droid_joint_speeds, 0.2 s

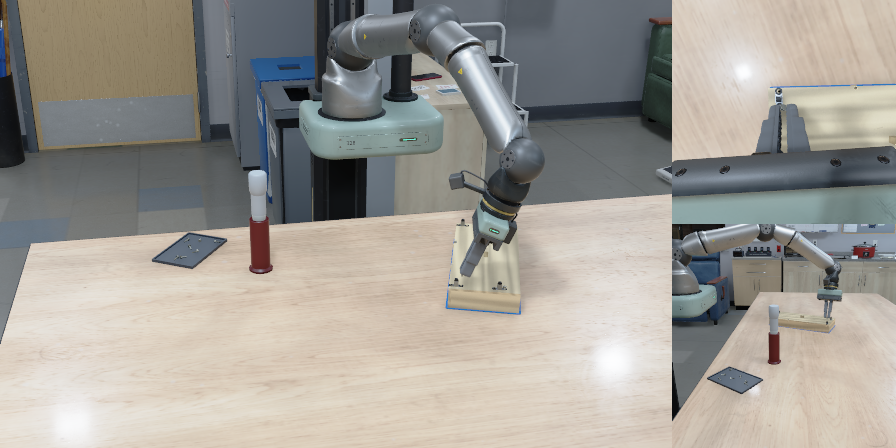R joints -15 69 -3 54 -16 68 128, 686 81 76, -11 -34 -93, -95 30 0, 6. Torso joints 564. Base. Camera 2040 -420 771, -90 17 -39, 19 98 0

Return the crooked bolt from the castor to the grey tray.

[0.00, -0.07, 0.00, 0.03, 0.01, 0.03, -0.01, 1.00, 0.000, 0.000, 0.000, 0.00]
